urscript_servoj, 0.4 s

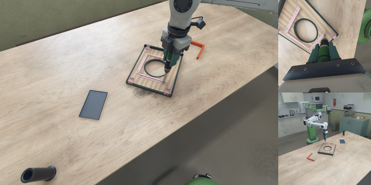R joints 70 88 -95 101 -94 87 120, 756 -144 182, -1 -2 -100, -100 -3 1, 31. Torso joints 407. Base. Head -31 59. Camera 500 160 552, 44 -27 -86, -52 -85 0
servoj([1.2177, 1.5370, -1.6514, 1.7666, -1.6339, 1.5107, 2.0887])
rq_move(171)
set_torso([0.407])
set_base([0.000, 0.000, 0.0000])
set_head([-0.5457, 1.0326])

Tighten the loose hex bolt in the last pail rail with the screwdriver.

servoj([1.2178, 1.5338, -1.6542, 1.7649, -1.6363, 1.5079, 2.0875])
rq_move(255)
set_base([0.000, 0.000, -0.0002])
